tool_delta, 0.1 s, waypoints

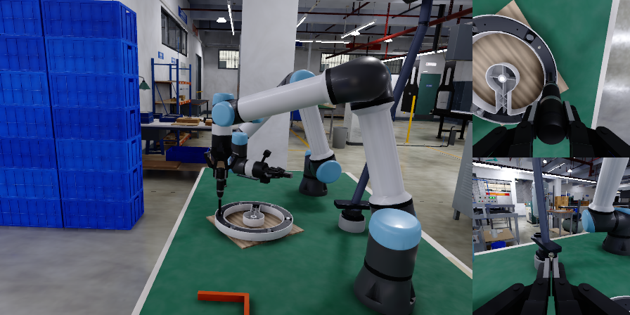R 230 367 1269, 86 0 -51, -51 0 -86, 2. L -49 325 1127, -1 100 1, -100 -1 1, 29. Camera 542, 1 23 97, 100 -3 0

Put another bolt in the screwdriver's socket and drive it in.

R500500499500500500498 L500500505500500500471
